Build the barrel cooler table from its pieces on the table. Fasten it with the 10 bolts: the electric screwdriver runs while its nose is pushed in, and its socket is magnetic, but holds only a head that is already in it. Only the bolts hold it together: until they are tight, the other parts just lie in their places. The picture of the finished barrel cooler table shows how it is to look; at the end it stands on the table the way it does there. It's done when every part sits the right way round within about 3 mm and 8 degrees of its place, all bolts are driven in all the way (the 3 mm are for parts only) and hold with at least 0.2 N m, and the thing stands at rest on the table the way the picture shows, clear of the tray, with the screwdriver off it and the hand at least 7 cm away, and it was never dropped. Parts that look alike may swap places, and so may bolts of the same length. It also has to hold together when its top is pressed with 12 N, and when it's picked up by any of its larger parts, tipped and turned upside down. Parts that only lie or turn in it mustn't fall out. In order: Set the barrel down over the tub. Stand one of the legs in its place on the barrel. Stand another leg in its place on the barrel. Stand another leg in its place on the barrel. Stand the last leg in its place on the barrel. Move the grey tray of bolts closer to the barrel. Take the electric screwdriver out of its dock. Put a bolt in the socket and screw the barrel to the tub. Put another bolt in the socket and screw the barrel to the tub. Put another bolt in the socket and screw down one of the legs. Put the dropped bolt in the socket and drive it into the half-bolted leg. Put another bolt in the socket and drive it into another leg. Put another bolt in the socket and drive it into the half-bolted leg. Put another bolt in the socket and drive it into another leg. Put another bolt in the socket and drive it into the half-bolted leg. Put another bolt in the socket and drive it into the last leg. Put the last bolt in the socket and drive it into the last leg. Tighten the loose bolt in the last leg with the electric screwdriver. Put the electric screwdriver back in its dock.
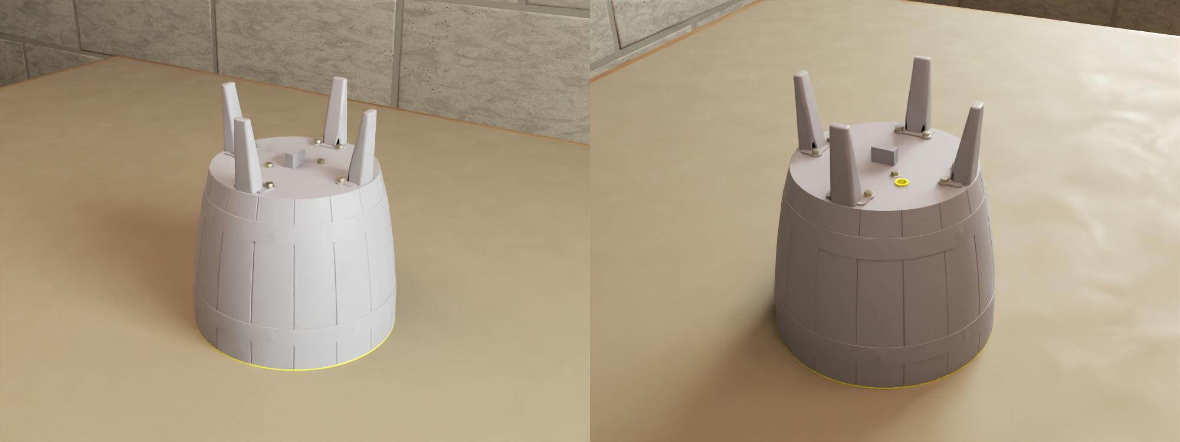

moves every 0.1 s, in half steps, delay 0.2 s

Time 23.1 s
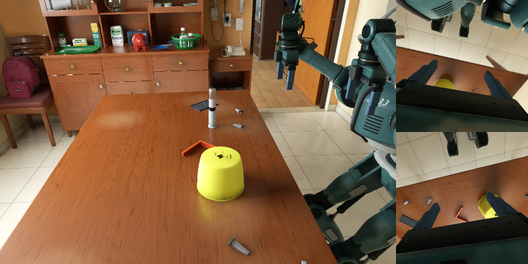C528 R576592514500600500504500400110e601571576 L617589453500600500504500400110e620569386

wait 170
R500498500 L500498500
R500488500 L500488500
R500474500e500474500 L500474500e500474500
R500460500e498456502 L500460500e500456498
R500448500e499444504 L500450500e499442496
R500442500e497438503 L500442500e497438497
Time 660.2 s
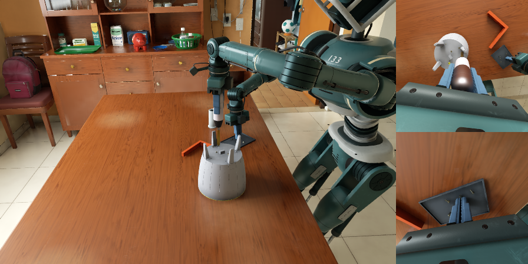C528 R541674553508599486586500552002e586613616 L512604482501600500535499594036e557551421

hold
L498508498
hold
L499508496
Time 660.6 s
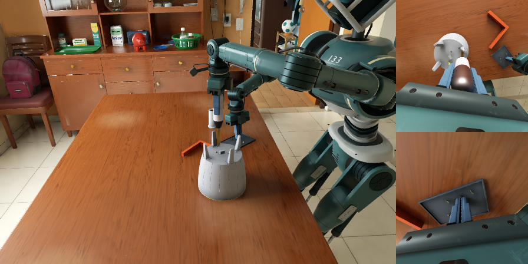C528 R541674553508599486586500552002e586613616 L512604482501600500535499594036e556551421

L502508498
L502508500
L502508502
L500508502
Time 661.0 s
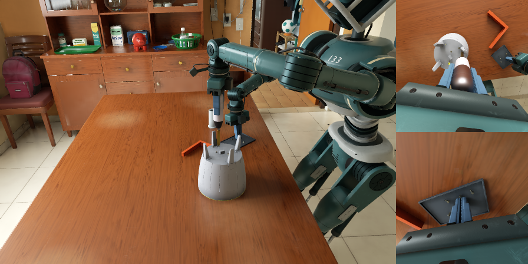C528 R541674553508599486586500552002e586613616 L512604481501600501535499594036e557551421

hold
L498508500
hold
hold
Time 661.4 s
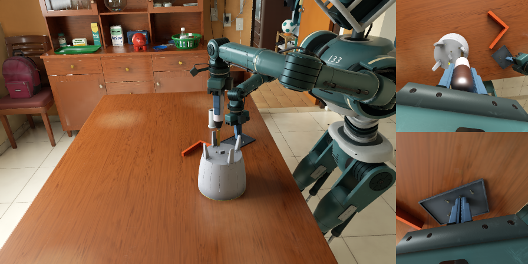C528 R541674553508599486586500552002e586613616 L513604482500600500535500594036e557551421

L500508498
hold
L500508500
hold
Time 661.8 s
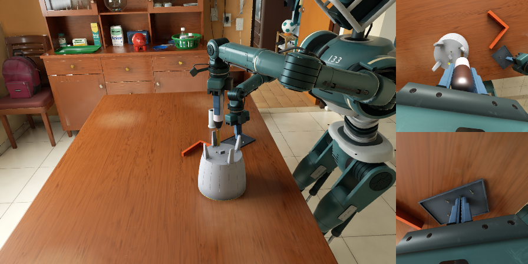C528 R541674553508599486586500552002e586613617 L512605482501600500535499594036e557551421

hold
hold
L500508500
hold
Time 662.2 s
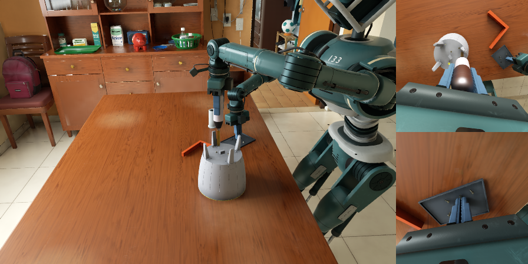C528 R541674553508599486586500552002e586613616 L512605482501600500535500594036e557551421

hold
hold
L500508500
hold
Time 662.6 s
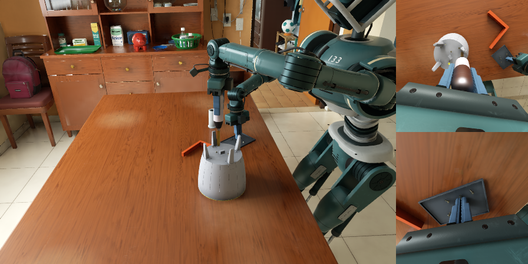C528 R541674553508599486586500552002e586613616 L513605482501600500535500594036e557551421

hold
hold
hold
L500508500
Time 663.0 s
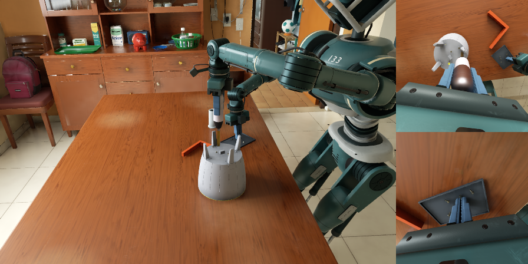C528 R541674553508599486586500552002e586613617 L513605482501600500535500594036e557551421

hold
hold
L500508500
hold
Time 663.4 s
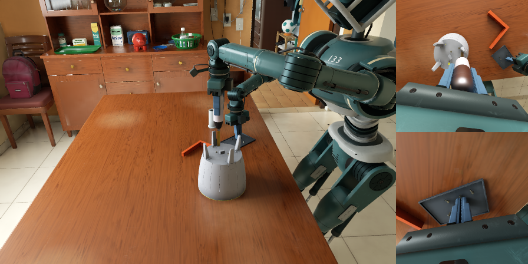C528 R541674553508599486586500552002e586613616 L513605482501600500534500594036e557551421

hold
hold
L500510500
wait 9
L500508500
L500504500
L500500500
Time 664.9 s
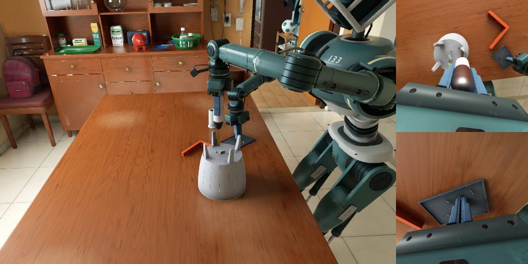C528 R541674553508599486586500552002e586613616 L513605482501600500535500594036e556551421

L500498500
L500500500
hold
hold
hold
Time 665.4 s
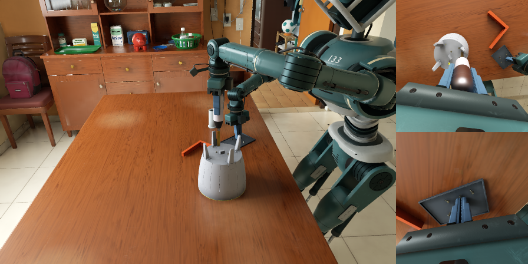C528 R541674553508599487586500552002e586613617 L513605482501600500535500594036e557551421

hold
hold
hold
hold
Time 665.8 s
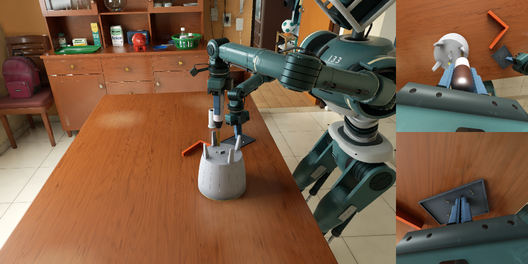C528 R541674553508599487586500552002e586613617 L513605482501600500535500594036e557551421

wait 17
R498494500
R498482500
R495462497500494500500
R496450489500484502500
R492452473503466503500
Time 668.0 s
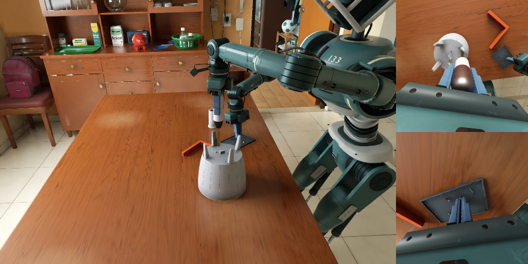C528 R541671553508599487585500552002e586613617 L513605482501600500535500594036e557551421

R491462459505450505500
R488468453507442505500
R486470452505442505500
R486470452504442507500
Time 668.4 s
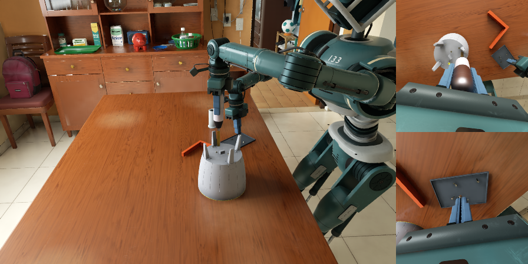C528 R539662547508599491568501573002e580611613 L513605482501600500535500594036e557551421

R485470450504442507500
R485468448504442507500
R485468448502442510500
R483470448501442514500
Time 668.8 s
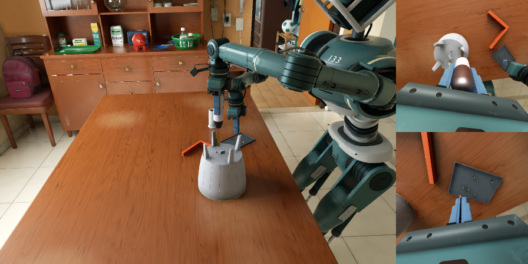C528 R536656537506600498531500595002e570610604 L513605482501600500535500594036e557551421

R483470448498444519500
R484472452495448526500
R483474457491452533500
R483476457488456539500
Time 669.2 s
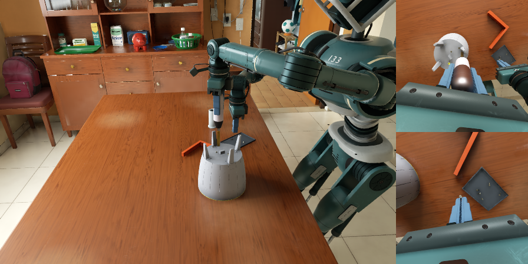C528 R532649526495600499490501600002e562607596 L513605482501600500535500594036e557551421

R483478457486460540500
R482476455482460539500
R484472454479458537500
R486470454475458538500
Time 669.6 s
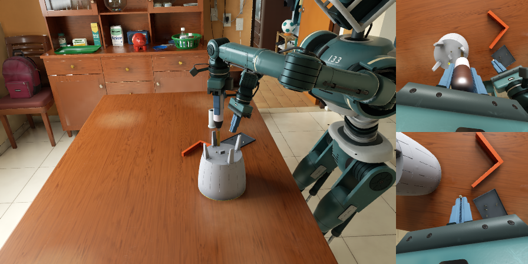C528 R529644517470594485459502591002e562605596 L513605482501600500535500594036e557551421

R488470452473460536500
R489470451470460533500
R492472453469460529500
R494472454467458528500
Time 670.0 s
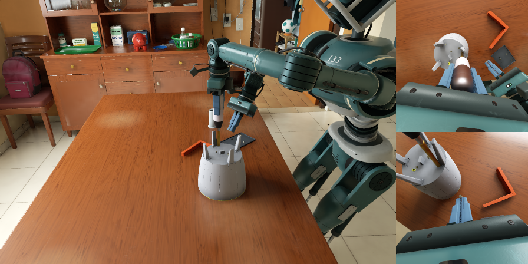C528 R526637505455576454430502572002e567607603 L513605482501600500535500594036e557551421

R494470454465458526500e518496525
R491474451464460522500
R490480445467464519500
R486494446476474513500
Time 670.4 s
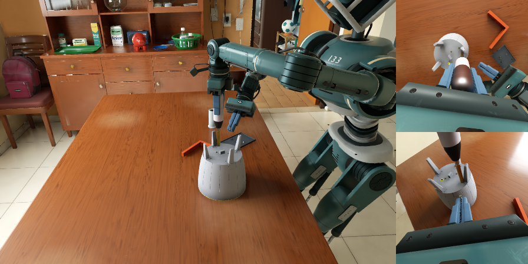C528 R525631497459556429414501551002e570607607 L513605482501600500535500594036e557551421

R483508450487488507500
R484518454495496503500
R484520456
R487520466
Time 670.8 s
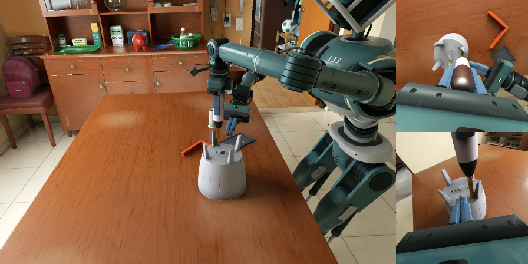C528 R521631486467542415407500536002e567608603 L513605482501600500535500594036e557551421

R491520477
R496518489
R497514495
R499512496
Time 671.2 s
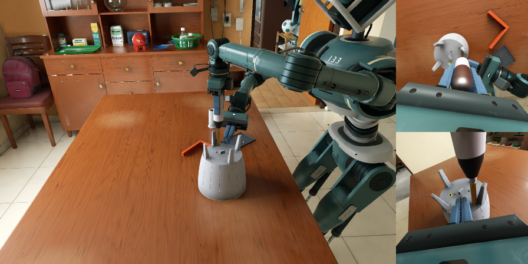C528 R519636479467542415407499536002e565612596 L513605482501600500535500594036e557551421

R500510498
R500508500
R500508502
hold
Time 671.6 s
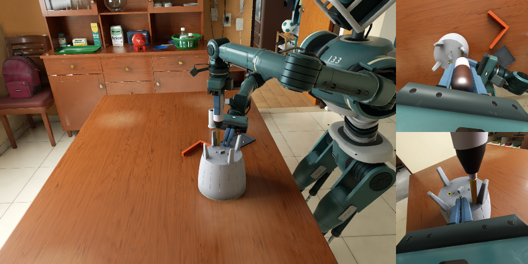C528 R519637479467541415407499536002e565613595 L513605482501600500535500594036e557551421

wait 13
L500496500
L500488498
L495478495
L488468492
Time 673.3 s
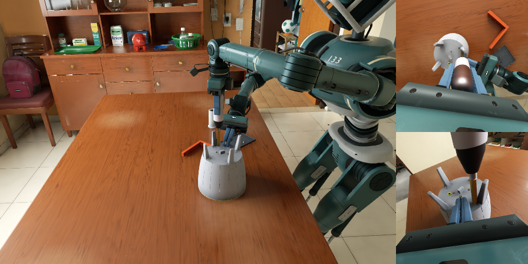C528 R519637479467540415407499536002e565613595 L513604482501600500535499594036e557551421

L478480492
L469496490
L476508493
L489514496e498500502
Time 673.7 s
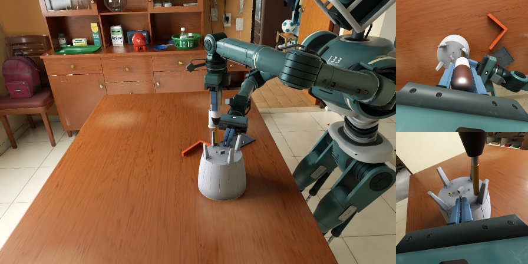C528 R519637479466541415407499536002e565613595 L509601480501600500535499594036e556550423

L498512500
L500506500
L500504498
L500504498
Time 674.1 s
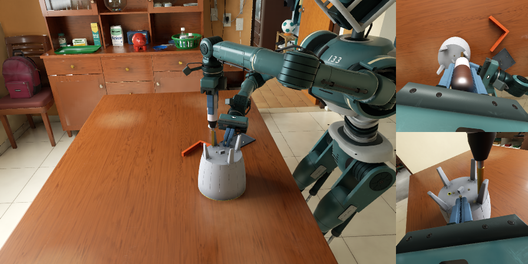C528 R519637479466541415407499536002e565613595 L507603480501600500535500594036e556551423

hold
hold
hold
hold
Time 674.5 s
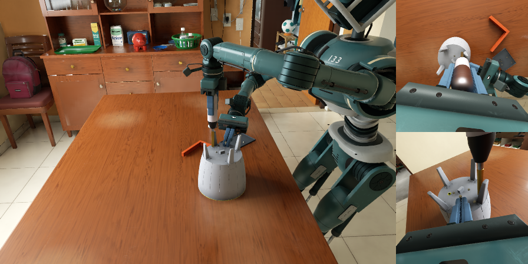C528 R519637479466541415407499536002e565613595 L507604479501600500535500594036e556551423

hold
hold
hold
hold
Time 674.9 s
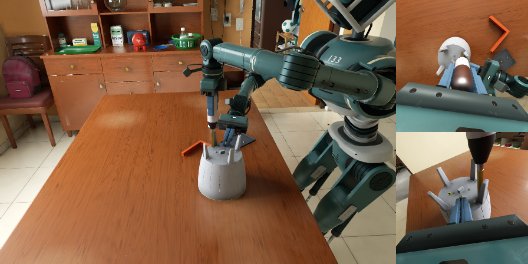C528 R519637479466540415407499536002e565613595 L507604479501600500535499594036e556551423

hold
hold
hold
hold
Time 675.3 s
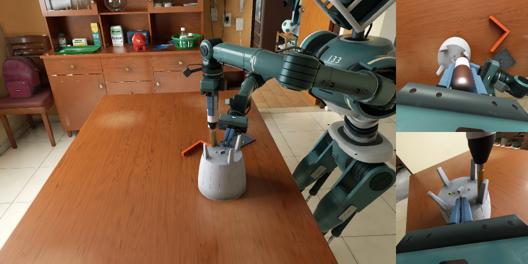C528 R519637479467541415407499536002e565613595 L507604479501600500535499594036e556551423

hold
hold
hold
hold
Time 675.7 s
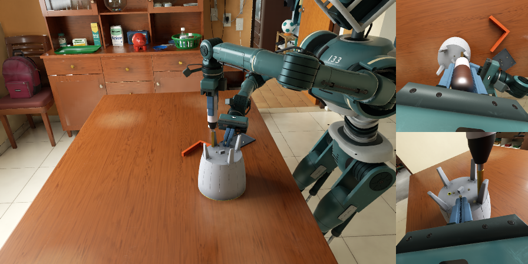C528 R519637479467541415407499536002e565613595 L507604479501600500535499594036e556551423

L500500500
L500502500
L500506500
L500508500
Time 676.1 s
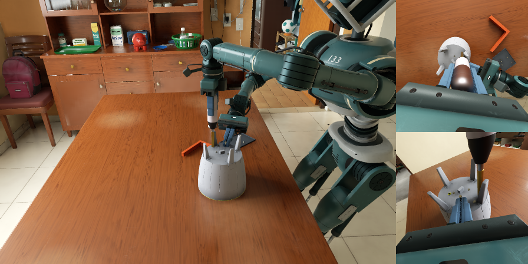C528 R519637479466541415407499536002e565613595 L507604479501600500535499594036e556551423

hold
L500508498
L500510498
L500510500
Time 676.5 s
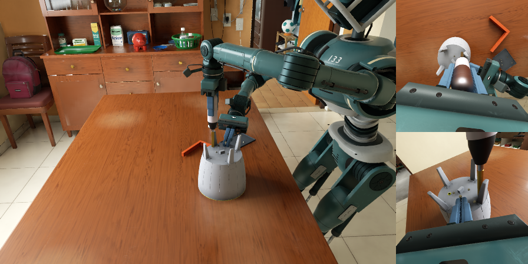C528 R519637479466541415407499536002e565613595 L507604479501600500535500594036e556551423

L500510500
hold
L500510500
hold
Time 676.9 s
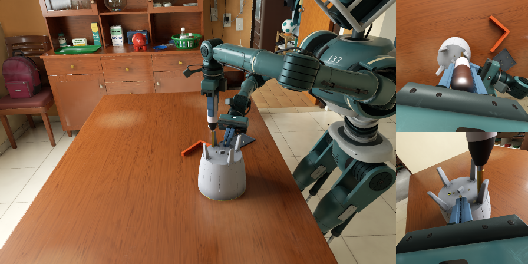C528 R519637479466540415407499536002e565613595 L507605479500600500535500594036e556552422

hold
hold
L500510500
hold
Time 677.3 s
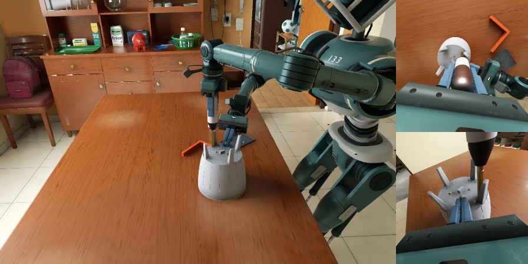C528 R519637479466540415407499536002e565613595 L507605479500600500535500594036e556552422

hold
hold
hold
hold
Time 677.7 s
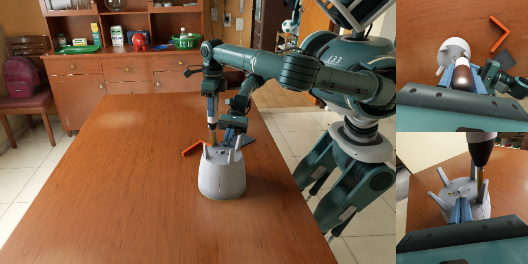C528 R519637479466541415407499536002e565613595 L507605479500600500535500594036e556552422

L500510500
hold
L500510500
L500510500
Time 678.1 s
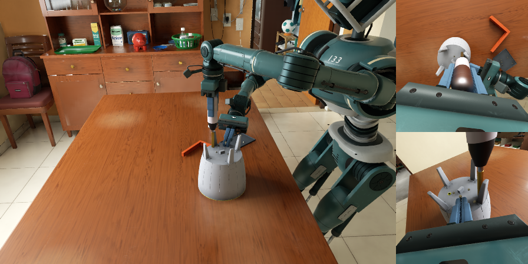C528 R519637479466541415407499536002e565613595 L507605479500600500535500594036e556552422

hold
hold
hold
hold
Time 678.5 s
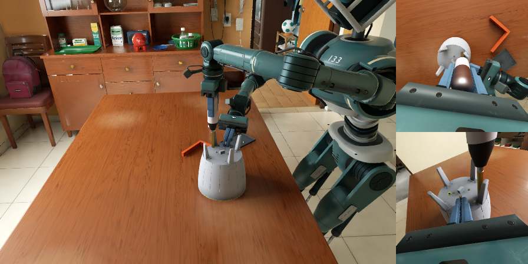C528 R519637479466541415407499536002e565613595 L507605479500600500534500594036e556552422

hold
L500506500
L500502500
L498500500
